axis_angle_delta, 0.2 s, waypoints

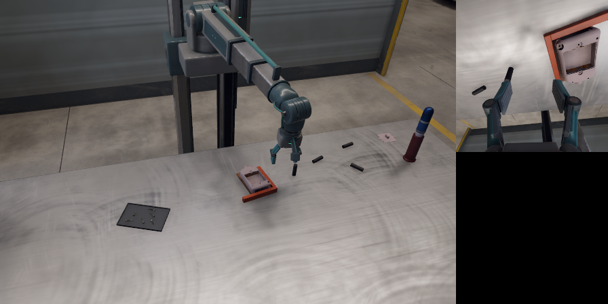R 692 119 106, -19 3 -98, -14 -99 0, 65. Base. Camera 1572 -325 888, -76 21 -62, 26 97 1

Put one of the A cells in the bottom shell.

position: -2.4 6.1 -0.1; rotation: 0.03 -0.37 0.93 4.3
